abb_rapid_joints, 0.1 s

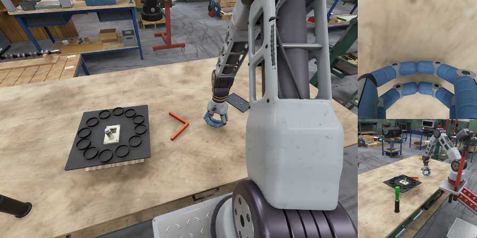R joints 18 45 113 -4 31 -58, 723 -148 12, -16 2 -99, 71 70 -10, 0, tips 18 -7 130, 18 6 130, -18 7 131, -18 -7 131. Torso joints 405. Base. Head -16 48. Camera 290 168 614, 64 -18 -74, -27 -96 0
MoveAbsJ [17.6,45.2,113.3,-3.6,31.0,-58.4], vmax, fine, tool0;
g_MoveTo 0.0;
Set_thumb [18.0,-7.3,130.4];
Set_index [18.4,5.9,130.4];
Set_middle [-18.4,6.6,131.1];
Set_ring [-18.4,-7.1,130.8];
Set_torso [405.0];
Set_base [0.0,0.0,0.0];
Set_head [-15.9,48.0];

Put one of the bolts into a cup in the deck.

MoveAbsJ [16.7,46.4,110.7,-3.9,34.3,-43.1], vmax, fine, tool0;
Set_thumb [18.0,-5.8,130.3];
Set_index [18.4,3.6,129.3];
Set_middle [-18.4,3.6,129.2];
Set_ring [-18.4,-4.4,129.2];
